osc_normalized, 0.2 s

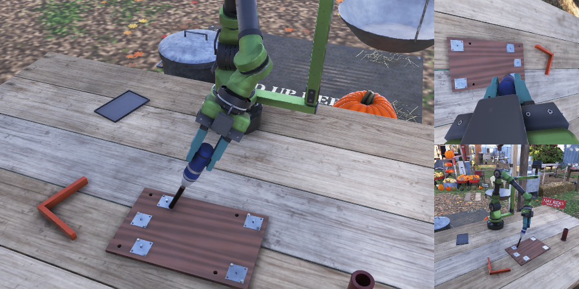R 388 65 941, 42 -33 -84, 16 -89 43, 34. Camera 966 331 1502, -72 -29 -64, -36 93 -1

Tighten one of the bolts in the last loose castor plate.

[-0.004, 0.006, 0.054, -0.002, 0.000, 0.007, 0.99]
